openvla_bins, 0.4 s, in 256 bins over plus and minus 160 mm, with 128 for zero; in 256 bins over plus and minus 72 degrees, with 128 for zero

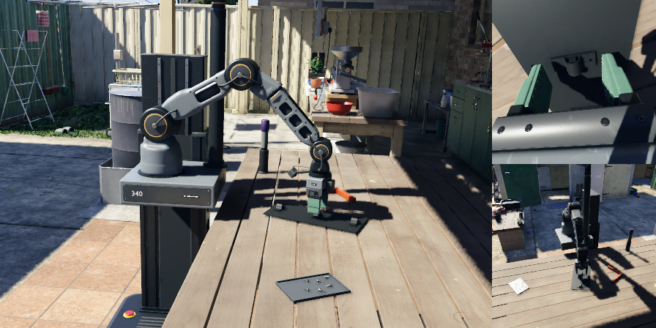R 231 136 1627, -2 97 25, 45 -21 87, 62. Base. Camera 571, 3 -97 -25

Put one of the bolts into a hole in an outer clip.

129 104 122 128 128 128 167 128 128 128
